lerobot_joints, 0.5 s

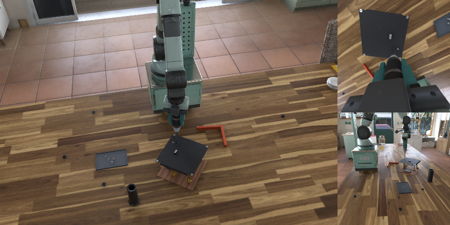R joints 2 17 -2 127 1 36 15, 362 -55 254, 0 0 -100, -34 -94 0, 37. Camera 1272 -223 1213, -71 11 -70, 18 98 -3
{"j1.pos": 2.5, "j2.pos": 17.1, "j3.pos": -1.6, "j4.pos": 127.2, "j5.pos": 0.8, "j6.pos": 35.8, "j7.pos": 15.2, "grip.pos": 39}

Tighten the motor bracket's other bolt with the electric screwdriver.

{"j1.pos": 2.5, "j2.pos": 17.6, "j3.pos": -1.6, "j4.pos": 127.7, "j5.pos": 0.8, "j6.pos": 34.5, "j7.pos": 15.2, "grip.pos": 0}
